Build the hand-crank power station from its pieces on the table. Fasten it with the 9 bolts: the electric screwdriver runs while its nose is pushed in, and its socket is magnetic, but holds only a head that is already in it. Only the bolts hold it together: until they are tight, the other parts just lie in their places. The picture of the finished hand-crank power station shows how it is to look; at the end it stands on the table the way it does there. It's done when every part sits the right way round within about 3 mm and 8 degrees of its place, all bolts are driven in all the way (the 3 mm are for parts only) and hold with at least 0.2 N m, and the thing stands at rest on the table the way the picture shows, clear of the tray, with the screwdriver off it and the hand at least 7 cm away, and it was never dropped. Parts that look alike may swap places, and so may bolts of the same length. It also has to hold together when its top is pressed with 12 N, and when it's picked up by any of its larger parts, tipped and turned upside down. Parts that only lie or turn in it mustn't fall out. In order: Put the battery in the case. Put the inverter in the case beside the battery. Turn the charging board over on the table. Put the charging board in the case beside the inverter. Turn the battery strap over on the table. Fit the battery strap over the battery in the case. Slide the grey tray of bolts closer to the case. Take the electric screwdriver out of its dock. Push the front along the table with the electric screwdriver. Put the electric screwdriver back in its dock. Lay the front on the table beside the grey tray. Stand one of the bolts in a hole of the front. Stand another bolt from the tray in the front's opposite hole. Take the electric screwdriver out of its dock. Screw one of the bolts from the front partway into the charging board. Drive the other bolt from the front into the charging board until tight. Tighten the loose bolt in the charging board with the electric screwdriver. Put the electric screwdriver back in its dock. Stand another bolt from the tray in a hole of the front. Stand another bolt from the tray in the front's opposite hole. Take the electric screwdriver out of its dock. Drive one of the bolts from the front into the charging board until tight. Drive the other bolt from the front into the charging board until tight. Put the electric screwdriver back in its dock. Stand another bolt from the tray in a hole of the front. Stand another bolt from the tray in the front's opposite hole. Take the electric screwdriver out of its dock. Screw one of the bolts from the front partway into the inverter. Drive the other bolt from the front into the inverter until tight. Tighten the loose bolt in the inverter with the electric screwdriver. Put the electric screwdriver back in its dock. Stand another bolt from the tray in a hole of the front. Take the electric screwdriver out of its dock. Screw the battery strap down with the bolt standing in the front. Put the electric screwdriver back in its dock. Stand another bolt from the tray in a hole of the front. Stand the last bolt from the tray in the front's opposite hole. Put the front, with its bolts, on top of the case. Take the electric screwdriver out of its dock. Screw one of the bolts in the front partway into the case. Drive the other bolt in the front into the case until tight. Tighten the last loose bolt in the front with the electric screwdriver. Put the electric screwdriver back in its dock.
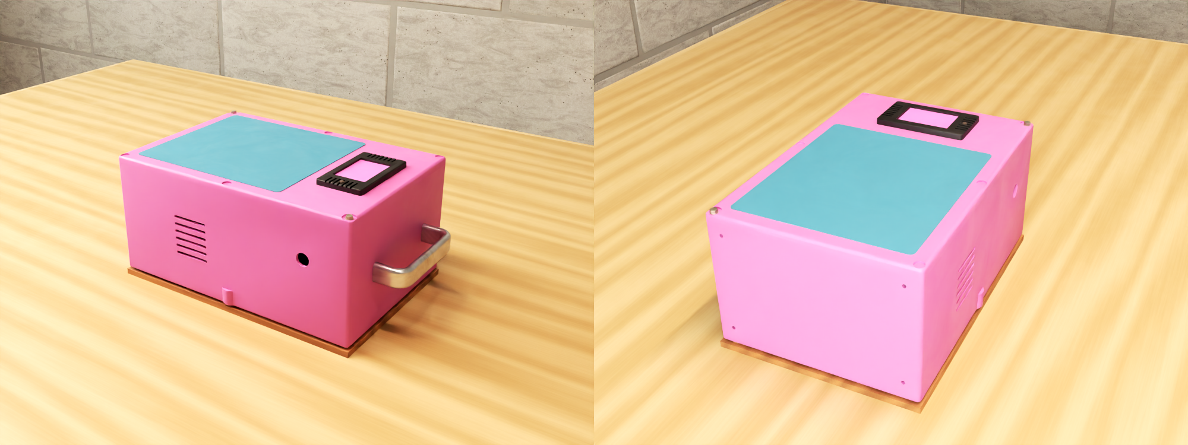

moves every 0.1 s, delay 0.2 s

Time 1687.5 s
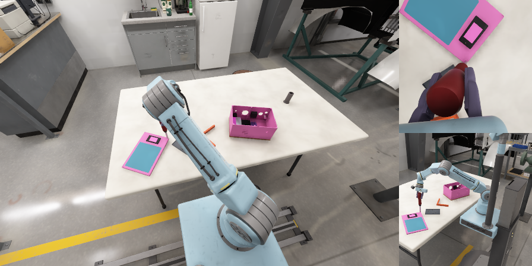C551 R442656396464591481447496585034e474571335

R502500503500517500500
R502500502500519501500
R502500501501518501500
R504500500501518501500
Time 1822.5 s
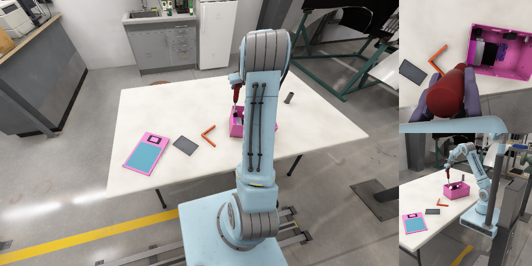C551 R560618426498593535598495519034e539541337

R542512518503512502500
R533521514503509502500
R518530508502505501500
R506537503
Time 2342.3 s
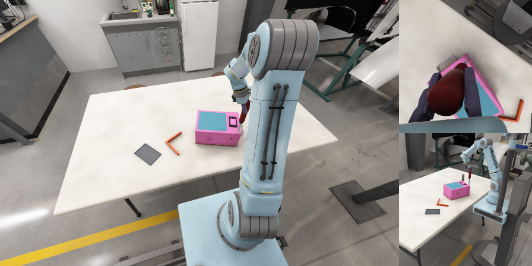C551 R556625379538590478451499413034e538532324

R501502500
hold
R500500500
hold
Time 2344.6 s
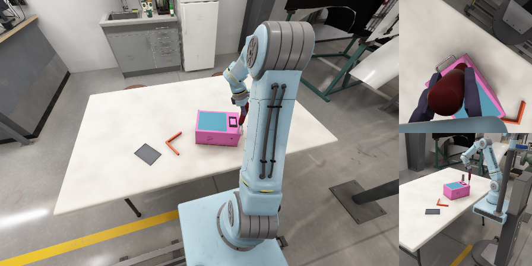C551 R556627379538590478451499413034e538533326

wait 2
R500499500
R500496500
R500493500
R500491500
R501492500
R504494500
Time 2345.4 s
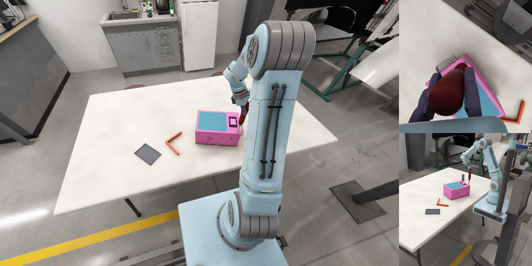C551 R556626379538590478451499413034e538532324

R507496499
R509499499
R507501499
R505501500
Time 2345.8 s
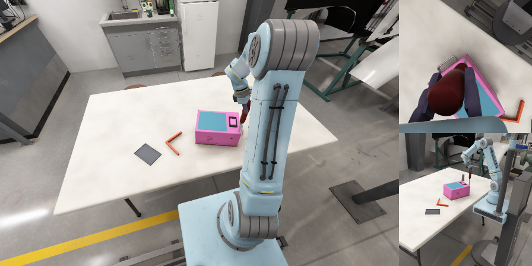C551 R558624379538590478451499413034e539531324

hold
R501500500
hold
hold
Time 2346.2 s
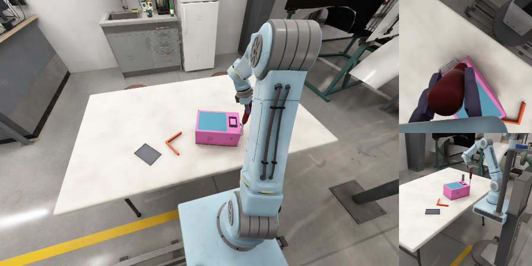C551 R560624379538590478451499413034e539532324

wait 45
R500500500
R500501500
R500501500
R499501500
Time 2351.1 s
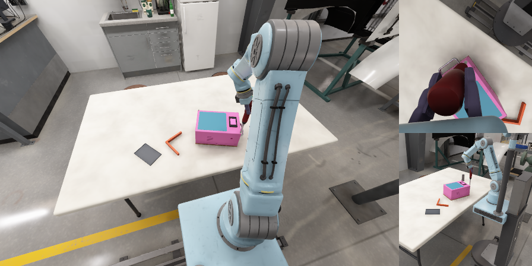C551 R560625379538590478451499413034e539532324

hold
R499501500
hold
hold
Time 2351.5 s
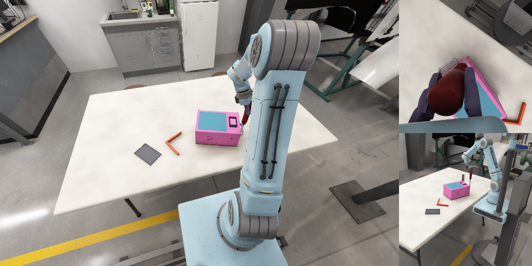C551 R560626379538590478451499413034e539532324

hold
hold
hold
hold
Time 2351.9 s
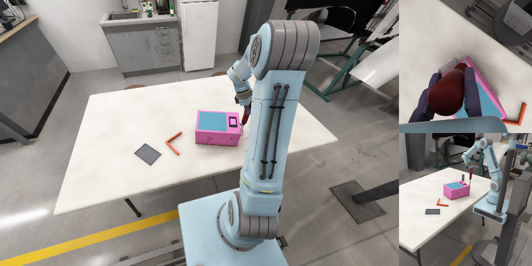C551 R560626379538590478451499413034e539532324

hold
hold
hold
hold
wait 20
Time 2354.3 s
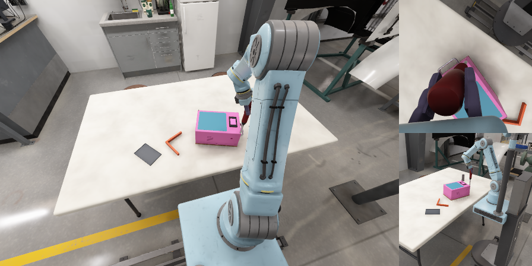C551 R560626379538590478451499413034e539532324

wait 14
R501500500
hold
R501501500
hold
hold
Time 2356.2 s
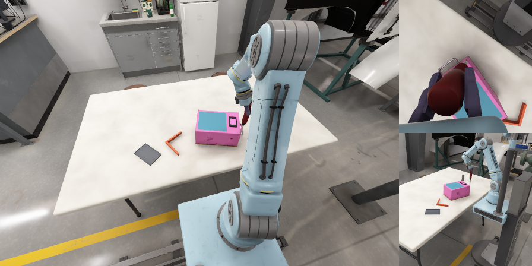C551 R560626379538590478451499413034e539532325

hold
hold
hold
hold
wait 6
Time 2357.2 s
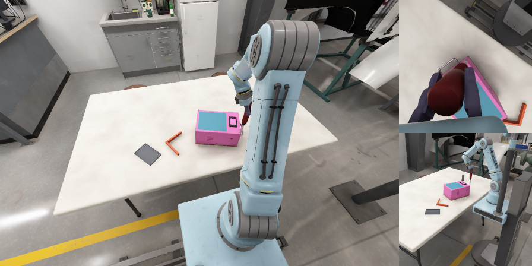C551 R560626379538590478451499413034e539532325

hold
hold
hold
hold
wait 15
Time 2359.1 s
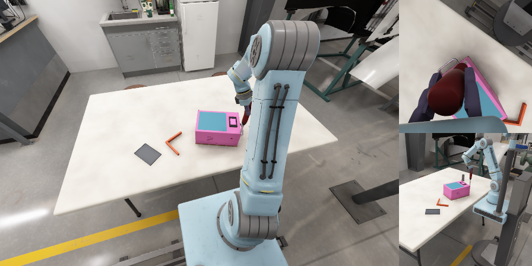C551 R560626379538590478451499413034e539532325

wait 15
R500500500
hold
hold
hold
hold
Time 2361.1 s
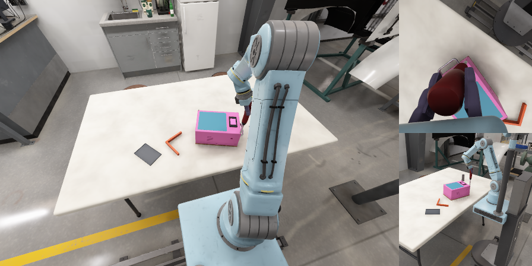C551 R560626379538590478451499413034e539532325

hold
hold
hold
hold
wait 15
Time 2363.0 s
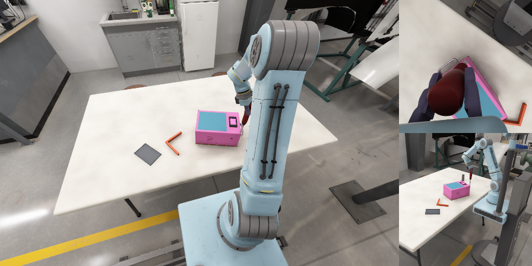C551 R560626379538590478451499413034e539532325

hold
hold
hold
hold
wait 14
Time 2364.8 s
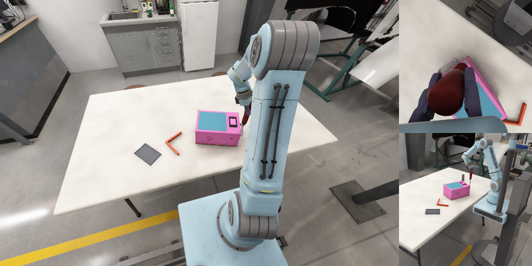C551 R560626379538590478451499413034e539532325

hold
hold
hold
hold
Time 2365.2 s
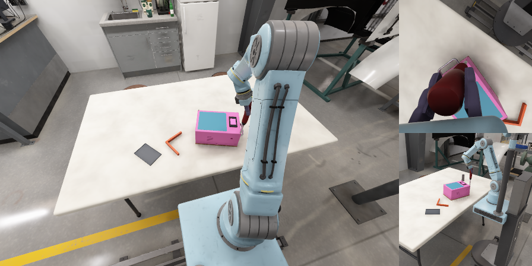C551 R560626379538590478451499413034e539532325

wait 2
R500501500
hold
R500503500
R499504500
R499504500
R499504500
